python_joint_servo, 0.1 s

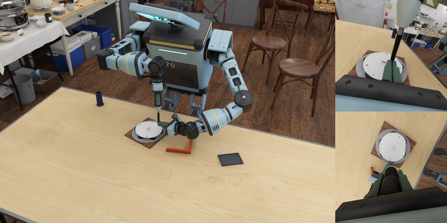R joints 114 12 -83 102 -89 97 -27, 418 14 236, 0 0 -100, -89 -45 0, 38. L joints 80 39 -89 90 -28 48 -105, 420 27 84, -25 -94 -23, -97 26 -1, 1. Torso joints 429. Base. Camera 1605 540 1090, -76 -30 -58, -37 93 0
right.servo_j([1.994, 0.205, -1.449, 1.780, -1.547, 1.691, -0.464])
right.gripper.move(0.038)
left.servo_j([1.400, 0.688, -1.547, 1.568, -0.488, 0.846, -1.827])
left.gripper.move(0.001)
torso.move(0.429)
base.move(0.000, 0.000, 0.000)

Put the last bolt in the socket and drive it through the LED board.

right.servo_j([1.995, 0.203, -1.447, 1.775, -1.539, 1.697, -0.467])
right.gripper.move(0.020)
left.servo_j([1.398, 0.686, -1.547, 1.566, -0.488, 0.847, -1.829])
left.gripper.move(0.016)
